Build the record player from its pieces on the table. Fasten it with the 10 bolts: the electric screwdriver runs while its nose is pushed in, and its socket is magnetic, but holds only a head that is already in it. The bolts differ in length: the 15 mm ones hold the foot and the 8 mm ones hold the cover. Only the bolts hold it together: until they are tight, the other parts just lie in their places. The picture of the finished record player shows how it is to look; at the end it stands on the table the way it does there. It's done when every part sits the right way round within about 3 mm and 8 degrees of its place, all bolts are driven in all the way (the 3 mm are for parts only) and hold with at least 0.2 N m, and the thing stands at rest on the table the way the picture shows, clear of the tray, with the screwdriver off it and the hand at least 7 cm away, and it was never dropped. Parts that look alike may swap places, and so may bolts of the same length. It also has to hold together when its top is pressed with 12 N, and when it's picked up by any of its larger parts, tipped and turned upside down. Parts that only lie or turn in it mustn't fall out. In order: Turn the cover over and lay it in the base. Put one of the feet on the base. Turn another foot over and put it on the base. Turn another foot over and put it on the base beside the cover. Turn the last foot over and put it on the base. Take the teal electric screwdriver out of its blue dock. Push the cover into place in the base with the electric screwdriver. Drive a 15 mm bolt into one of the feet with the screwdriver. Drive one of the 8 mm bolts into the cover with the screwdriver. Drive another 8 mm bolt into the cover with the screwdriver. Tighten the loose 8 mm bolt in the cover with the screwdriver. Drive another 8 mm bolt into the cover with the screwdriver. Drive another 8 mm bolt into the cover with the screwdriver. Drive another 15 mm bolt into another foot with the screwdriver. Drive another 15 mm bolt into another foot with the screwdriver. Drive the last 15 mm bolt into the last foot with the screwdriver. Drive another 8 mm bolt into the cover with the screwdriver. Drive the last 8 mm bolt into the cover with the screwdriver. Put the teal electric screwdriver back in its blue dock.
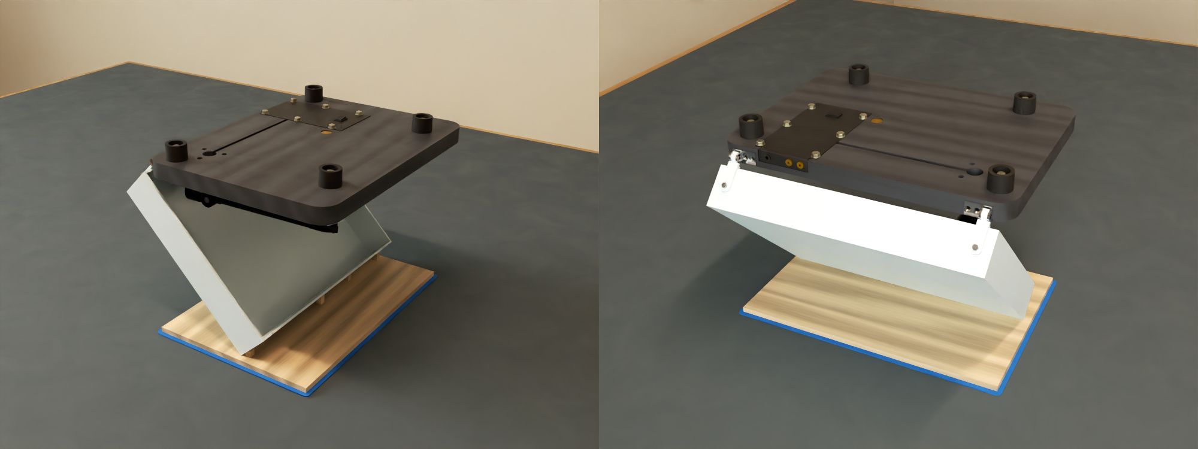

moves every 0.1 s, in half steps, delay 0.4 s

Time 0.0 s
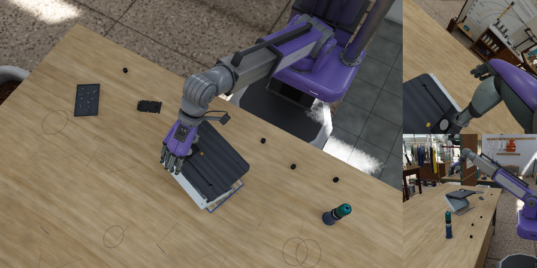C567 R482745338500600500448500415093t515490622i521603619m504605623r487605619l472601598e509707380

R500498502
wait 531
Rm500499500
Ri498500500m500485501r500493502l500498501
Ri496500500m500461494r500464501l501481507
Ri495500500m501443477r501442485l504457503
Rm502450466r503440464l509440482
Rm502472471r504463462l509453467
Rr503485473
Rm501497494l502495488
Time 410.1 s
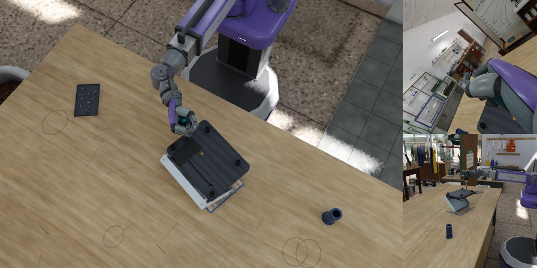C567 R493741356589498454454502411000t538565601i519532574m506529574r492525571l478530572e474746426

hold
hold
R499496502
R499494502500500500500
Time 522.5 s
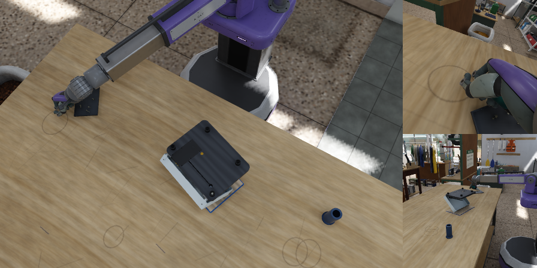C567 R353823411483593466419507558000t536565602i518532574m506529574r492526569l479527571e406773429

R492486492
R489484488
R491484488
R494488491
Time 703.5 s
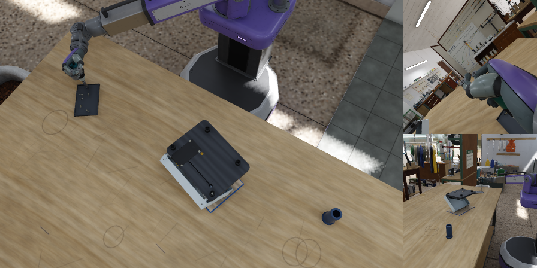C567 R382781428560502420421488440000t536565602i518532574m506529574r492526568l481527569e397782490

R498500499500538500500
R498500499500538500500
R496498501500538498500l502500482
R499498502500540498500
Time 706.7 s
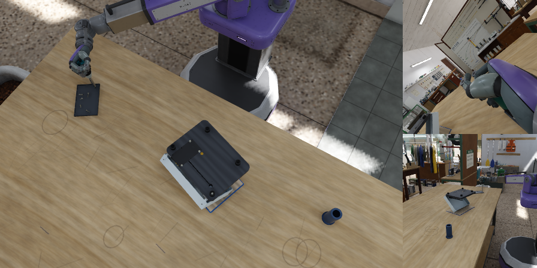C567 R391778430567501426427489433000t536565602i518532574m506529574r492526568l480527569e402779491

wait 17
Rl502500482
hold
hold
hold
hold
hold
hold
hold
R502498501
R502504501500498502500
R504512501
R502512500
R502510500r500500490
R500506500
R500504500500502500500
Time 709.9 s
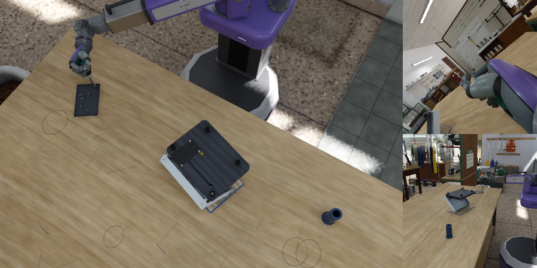C567 R391779430568501427427489432000t536565602i518532574m506529574r492526568l480527569e401779491

R498502499500508500500
R495500497500514500500r500501490
R493500496500524500500
R490500494500532500500
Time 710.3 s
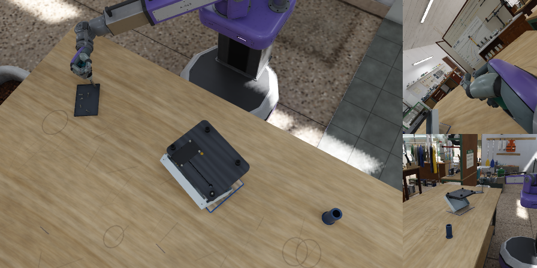C567 R391781430568501427428489432000t536565602i518532574m506529574r492526568l480527569e400782491

R488500493500536500500
R486500493500536500500
R486500493500536500500
R486498495500536500500
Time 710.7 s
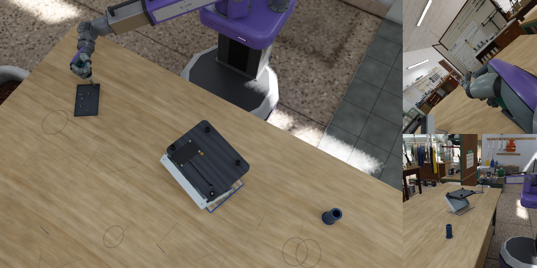C567 R390781429562502421422489439000t536565602i518532574m506529574r492526568l481527569e404782491

R485498498500538500500
R485498500498538500500
R485498500498538500500
R487500499500536498500
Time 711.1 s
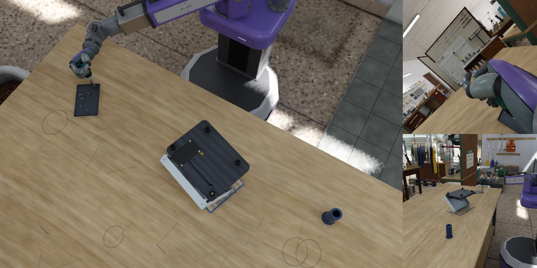C567 R386781427541502409410489459000t536565602i518532574m506529574r492526568l481527569e414781490

R487500499500536498500
R488500501500536500500
R490500501500528500500t498501500
R492500502500520500500
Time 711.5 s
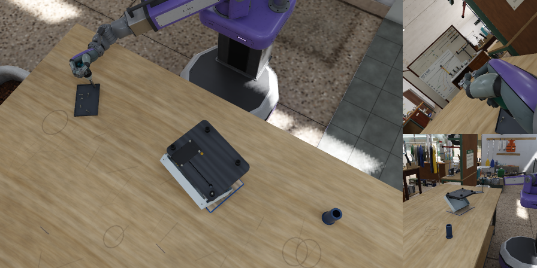C567 R382781427517502402402488482000t536565602i518532574m506529574r492526568l480527569e423781488

R499500504500512498500
R504500507
R506498509r499501491
R507498511
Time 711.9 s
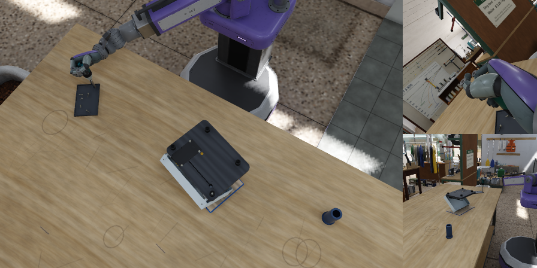C567 R379781427495502400401488504000t535565602i518532574m506529574r492526568l481527569e431781484

R509498510t499501499
R508498508
R505498505
R503496505
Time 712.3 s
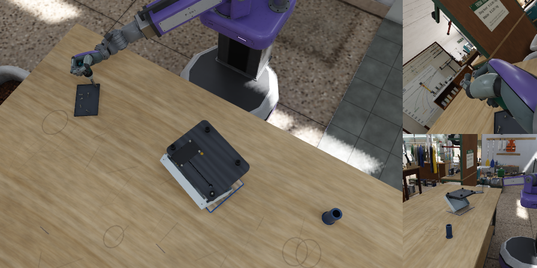C567 R379781428490502400401489509000t535565602i518532574m506529574r492526568l481527569e433780484

R500494502
R500490500t499502500r500502491
R500490498
R497492497504498499500
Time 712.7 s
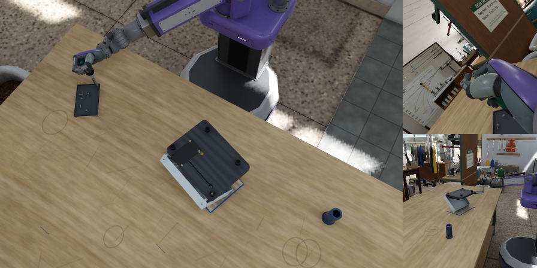C567 R380781429490502400401489510000t535565602i518532574m506529574r491526568l480527569e435780485

R489496490507498494500t499502499
R481500482511496487500
R475506473518494481500
R469510469521492476500
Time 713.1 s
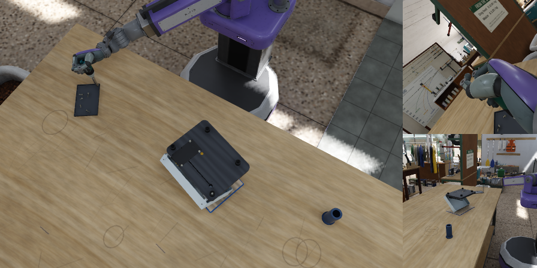C567 R380780429490501400401489510000t536565602i518532574m506529574r492526568l480527569e435779485

R466518465524492473500
R464522466526492471500
R465526468526494473500r500501491
R467530467527492470500l503500483
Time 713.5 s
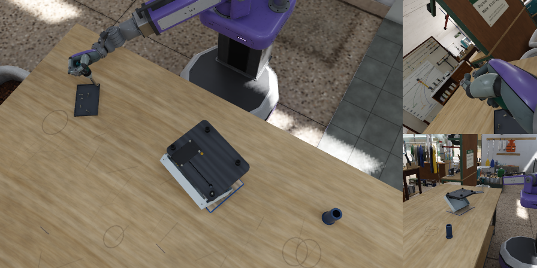C567 R377781425494508401400496506000t536565602i518532574m506529574r492526568l480527569e430776483

R471530468526492471500t498502498
R474532470526492473500
R476534471526492473500
R477538473528492472500
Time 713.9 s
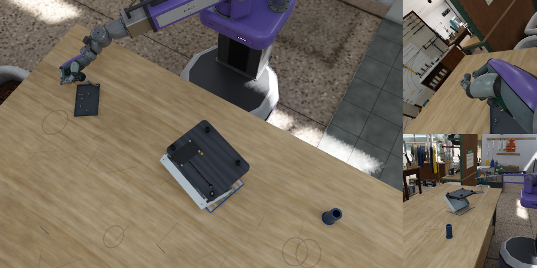C567 R370786418502524403401515501000t536565602i518532574m506529574r492526568l480527569e420770477

R479540474527492470500l502500483
R481542474527492470500t499501500
R485544475526492471500
R488544478526492473500
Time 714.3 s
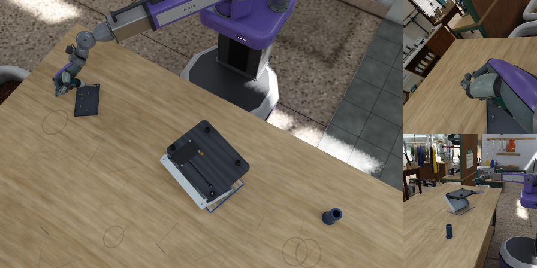C567 R365794412514537408406534499000t535566601i518532574m506529574r492526568l481527569e408766469

R493544479526492473500
R495544481526490473500
R498540484523492476500
R501532487520494480500
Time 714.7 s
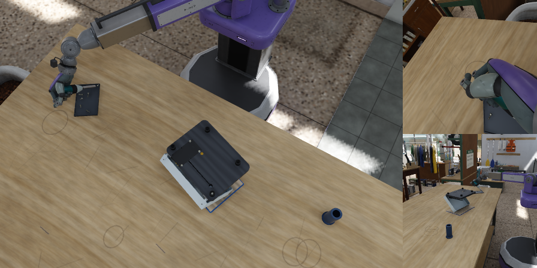C567 R361803407528548417415552502000t535566601i518532574m506529574r492526568l480527569e396765461

R502520493514496488500
R503510497509496494500
R502502501503498497500l502500483
hold
